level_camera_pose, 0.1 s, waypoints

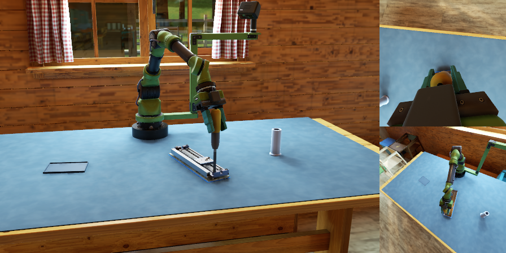R 91 380 1306, 25 86 -44, -87 0 -50, 39. Camera 570, 0 28 96, 100 0 0
R523595577525586456413500450039

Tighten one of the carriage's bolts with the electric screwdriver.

R523595577525587457414500450029
